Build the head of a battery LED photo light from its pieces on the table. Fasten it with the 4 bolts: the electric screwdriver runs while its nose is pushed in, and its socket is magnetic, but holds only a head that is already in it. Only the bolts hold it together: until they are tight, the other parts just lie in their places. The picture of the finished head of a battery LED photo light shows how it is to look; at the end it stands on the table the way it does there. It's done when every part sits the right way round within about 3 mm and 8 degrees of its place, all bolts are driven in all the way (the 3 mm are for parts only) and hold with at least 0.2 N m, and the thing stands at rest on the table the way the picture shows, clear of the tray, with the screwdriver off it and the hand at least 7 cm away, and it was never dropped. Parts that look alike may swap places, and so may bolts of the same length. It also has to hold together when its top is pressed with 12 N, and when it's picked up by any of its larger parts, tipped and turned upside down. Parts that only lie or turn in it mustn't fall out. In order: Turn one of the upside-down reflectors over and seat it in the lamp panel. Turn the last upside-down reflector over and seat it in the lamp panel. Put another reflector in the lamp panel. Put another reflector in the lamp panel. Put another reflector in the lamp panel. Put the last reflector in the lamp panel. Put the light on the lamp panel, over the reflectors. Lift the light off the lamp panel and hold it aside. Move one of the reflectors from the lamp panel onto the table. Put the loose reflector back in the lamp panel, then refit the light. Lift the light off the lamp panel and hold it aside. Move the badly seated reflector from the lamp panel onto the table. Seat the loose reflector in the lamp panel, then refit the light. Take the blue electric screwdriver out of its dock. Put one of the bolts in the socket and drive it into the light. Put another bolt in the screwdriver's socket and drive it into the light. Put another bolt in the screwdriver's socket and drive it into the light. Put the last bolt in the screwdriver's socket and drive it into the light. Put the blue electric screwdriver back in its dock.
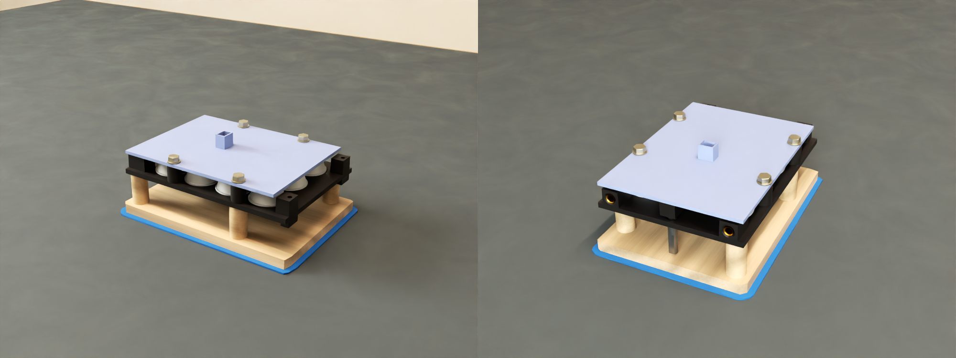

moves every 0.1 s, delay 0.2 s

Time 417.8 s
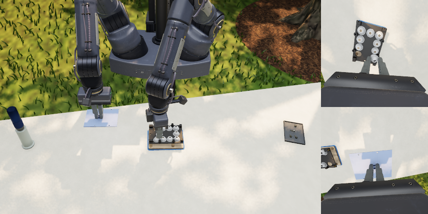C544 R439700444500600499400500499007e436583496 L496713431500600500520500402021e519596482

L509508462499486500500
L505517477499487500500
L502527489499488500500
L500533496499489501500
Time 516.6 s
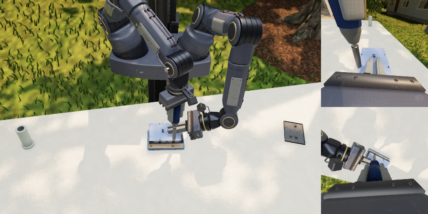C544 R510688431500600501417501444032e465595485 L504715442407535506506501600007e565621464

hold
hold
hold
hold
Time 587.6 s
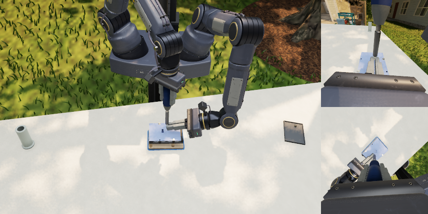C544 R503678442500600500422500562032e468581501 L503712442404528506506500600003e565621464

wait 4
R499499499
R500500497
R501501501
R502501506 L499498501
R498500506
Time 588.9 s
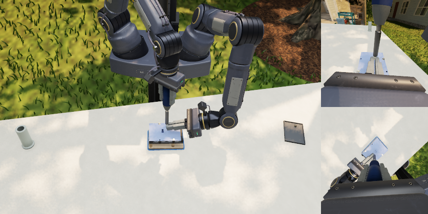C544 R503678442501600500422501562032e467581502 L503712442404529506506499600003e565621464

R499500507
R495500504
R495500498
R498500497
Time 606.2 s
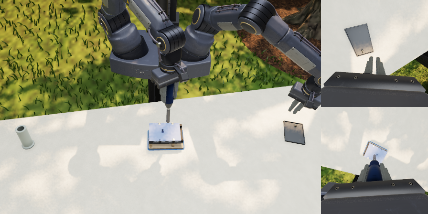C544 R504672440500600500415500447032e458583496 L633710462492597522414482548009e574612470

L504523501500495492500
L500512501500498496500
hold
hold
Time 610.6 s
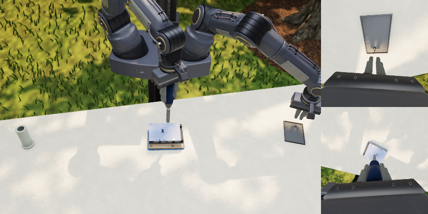C544 R504672440500600501415500447032e458583496 L640719463509597524409498541009e571619466

L498495501501531509500
L498495500501531509500e508494506
L497496501501531510500
L497498502500530510500
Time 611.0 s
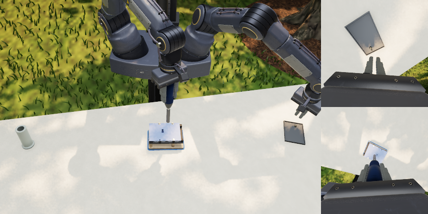C544 R504672440500600501415500447032e458583496 L640717463506597523435486575009e576614470

L497498502500530509500
L497497502499530508500
L496497500499530509500
L496497501499530509500
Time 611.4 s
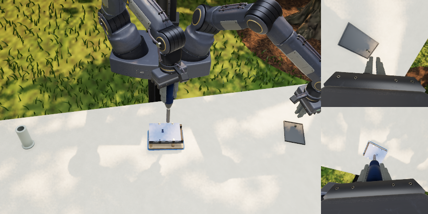C544 R504672440500600501415500447032e458583496 L639716463502598522478479595009e580611473

L497498501499531509500
L497499502499531509500
L496499502498530508500
L496499502498530508500
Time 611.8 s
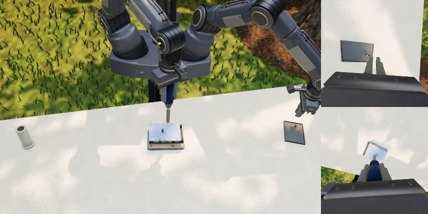C544 R504672440500600501415500447032e458583496 L638715463498598520525481595009e584608478

L496499502498530508500
L496500501497531508500
L495500502497530508500e508499506
L495500503497530508500
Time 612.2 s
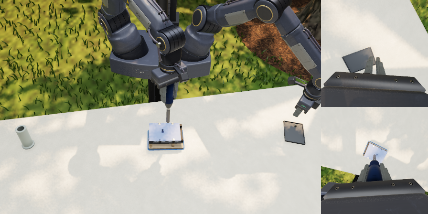C544 R504672440500600501415500447032e458583496 L637715463495598519566489574009e588606482

L495500503496530508500
L495501503496531508500
L494501502496531508500
L494501502496531508500
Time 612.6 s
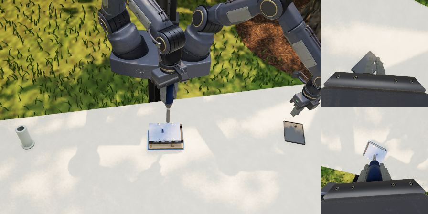C544 R504672440500600501415500447032e458583496 L635716464492598517593501538009e592604485

L496501502496530507500
L496501502495530507500
L496501502495531507500
L496501502495531507500
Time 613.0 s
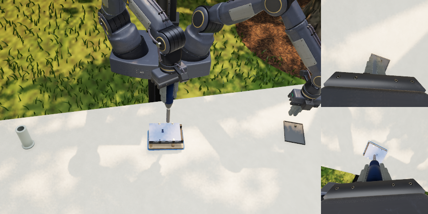C544 R504672440500600501415500447032e458583496 L633717465488598517599513493009e596604489

L496501501494530507500
L496501501494530507500
L497502502494530507500
L497502502493530507500
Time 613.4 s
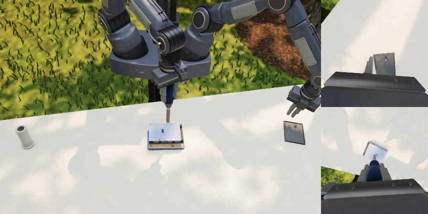C544 R504672440500600501415500447032e458583496 L632718465485598515583521449009e600604493

L497503502493531507500
L497503502493531506500e507504505
L497503501493530506500
L498503501492531506500
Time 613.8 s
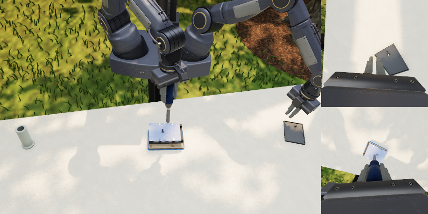C544 R504672440500600501415500447032e458583495 L631719465481597514550522416009e604605497

L499503500492530506500
L499503501492529506500
L498504501494523505500
L499505501496514503500
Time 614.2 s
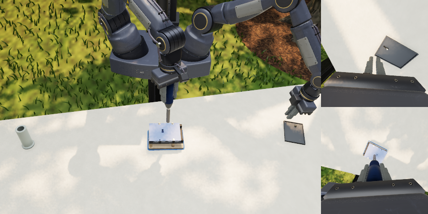C544 R504672440500600501415500447032e458583495 L630721465479597512506514401009e608607499

L499504501498507501500
L499501501499503500500
hold
L500499501
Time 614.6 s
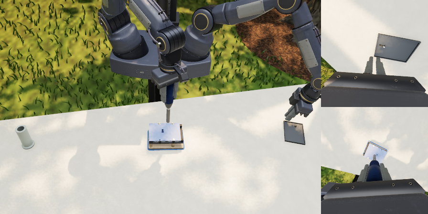C544 R504672440500600500415500447032e458583495 L630723465476596512482508402009e610610501

L500499501
hold
hold
hold
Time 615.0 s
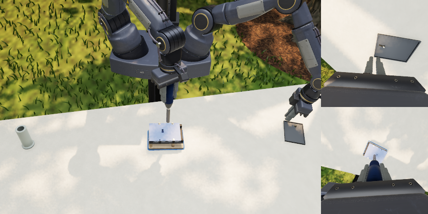C544 R504672440500600500415500447032e458583495 L630723465477596512481507402009e610610501

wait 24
L499496501
L499488501500499500500
L499481501500495499500
L500482500500485498500
L500486498500476496500
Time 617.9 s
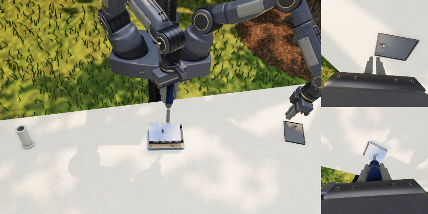C544 R504672440500600501415500447032e458584495 L630720465477597512482507402009e610608501

L499491496499472496500
L497493495499471496500
L497496494499471497500
L497499492499471498500
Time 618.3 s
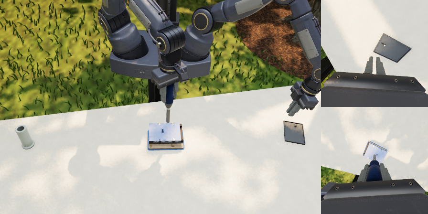C544 R504672440500600501415500447032e458584495 L630715464479598503517507402009e607603504

L496501490499471499500
L495502490499471500500
L494504491499471500500
L495505491498471501500e495500493
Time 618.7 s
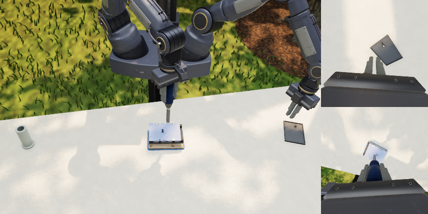C544 R504672440500600500415500447032e458584495 L629716460482598493557505418009e604600503

L496506492497471502500
L498507494497471502500
L499508496498472502500
L499509498498477503500
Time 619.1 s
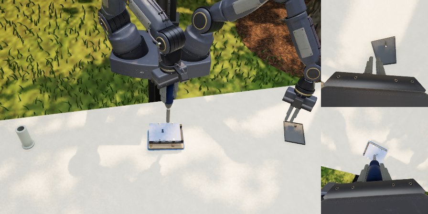C544 R504672440500600501415500447032e458584495 L627718456485597483586504450009e603599501

L499510500498485502500
L499508501499492501500
hold
L499500501
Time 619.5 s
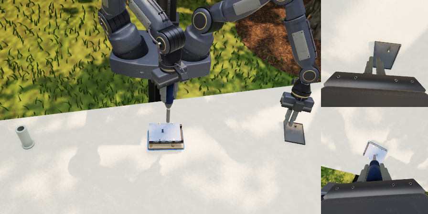C544 R504672440500600500415500447032e458584496 L627723455488597477597506477009e603601501

hold
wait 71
L500498501
L500490501500499500500
L500481501500496500500
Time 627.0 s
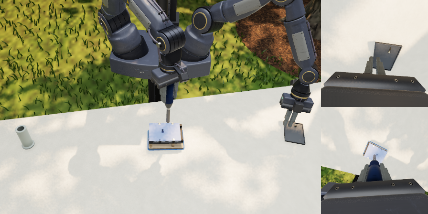C544 R504672440500600501415500447032e458584496 L627723455488596477597507478009e604602500

L499482501503487502500
L500488502507477504500
L501492502508472504500
L501494503508471503500
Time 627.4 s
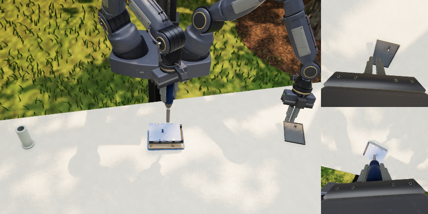C544 R504672440500600500415500447032e458584496 L627718455489597478599509492009e601598501

L501495504507470503500
L502495504507470502500
L503496504507470502500
L504498503507470502500
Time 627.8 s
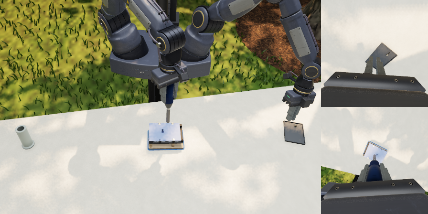C544 R504672440500600501415500447032e458584495 L628715456492599485593513536009e595596496

L505500503507470501500
L506501503507470500500
L506501504506470499500e487509481
L507501505506469499500
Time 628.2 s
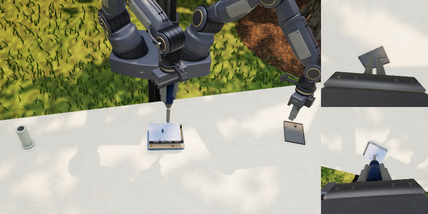C544 R504672440500600500415500447032e458584496 L630715457495600493568509573009e590598490

L507501505506469498500
L508501505505469498500
L507501505505470497500
L507502506505470497500
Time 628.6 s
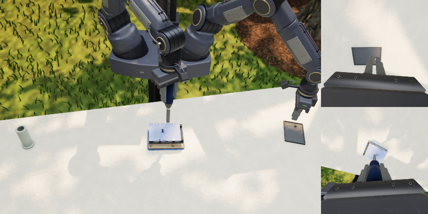C544 R504672440500600500415500447032e458583495 L634716459499600501528500596009e585601482

L507502505505470496500
L507502505504469495500
L505502504504470495500
L505502505504470495500
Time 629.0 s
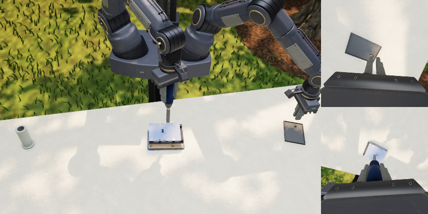C544 R504672440500600500415500447032e458583496 L637717460502600508484492598009e581606477

L504503504504470494500
L503504504503470493500e488519485
L501505503503470493500
L501505503503471492500
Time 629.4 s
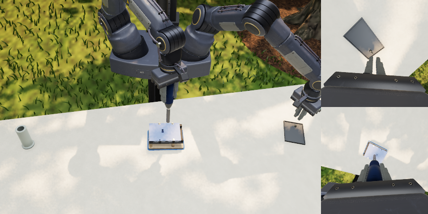C544 R504672440500600500415500447032e458583496 L639719462505599515442490581009e577612471

L501505503503471492500
L500506503502473492500
L500506503501480494500
L500507502501488496500
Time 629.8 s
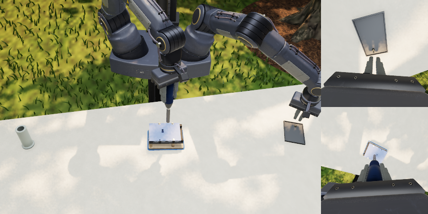C544 R504672440500600500415500447032e458583496 L640722463507597522413496548009e572620466

L500504501501495498500
hold
L499499501
hold
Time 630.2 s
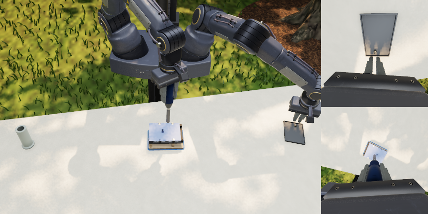C544 R504672440500600501415500447032e458583496 L640724463509596525406500534009e571625463

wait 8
L499501499
L499502497
L498503496499499500500
L498503497
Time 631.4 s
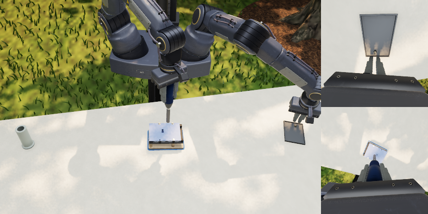C544 R504672440500600500415500447032e458583496 L640725463509596525406500534009e571625463

L498504499
L499504500
L499504500
L499503501
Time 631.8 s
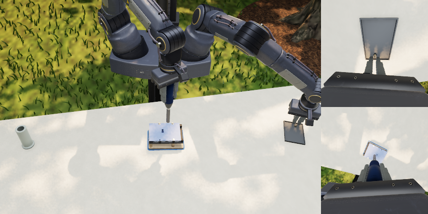C544 R504672440500600500415500447032e458583496 L640727461508597524406500533009e571627463

L499503501
L500502502
L499499501
L500499501
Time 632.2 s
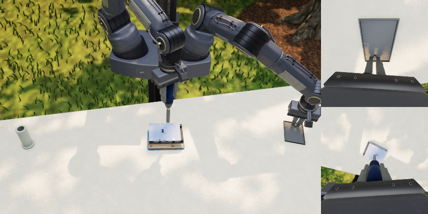C544 R504672440500600500415500447032e458583496 L640728461508597524406500533009e571628463

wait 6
L500499502500500500491
hold
hold
hold
hold
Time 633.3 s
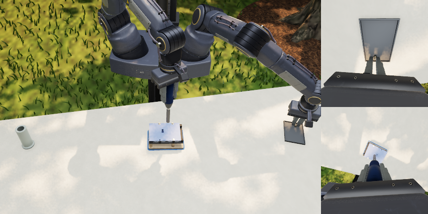C544 R504672440500600501415500447032e458583496 L640728461508597524406500533005e572628463

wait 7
L499499501
L499490501
L499478501500501501500
L495465500499505507500
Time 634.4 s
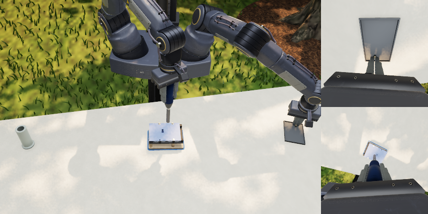C544 R504672440500600501415500447032e458583496 L640728462508597524406500533003e572628463

L487458499499510514500
L474462496498513518500
L461472494497515519500
L450483492496514518500
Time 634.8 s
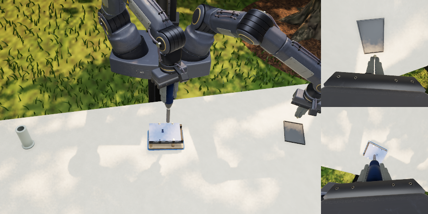C544 R504672440500600501415500447032e458583496 L637713461498597523410488543003e573618467

L444490489495513517500e489483506
L442495489495513517500
L443498490495512517500
L443498491494511517500
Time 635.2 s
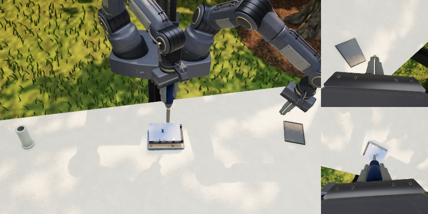C544 R504672440500600501415500447032e458583495 L615707457477595519427470561003e570608471

L442498492493511516500
L442497491492512516500e493491504
L443496490491511516500
L444496489491510516500
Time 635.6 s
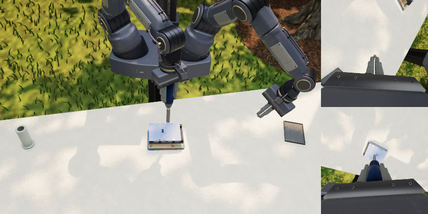C544 R504672440500600501415500447032e458583496 L591707452458589516447461576003e567602474

L443498489490510516500
L441498488490510515500e494500499
L440497488489510515500
L441496490489509515500
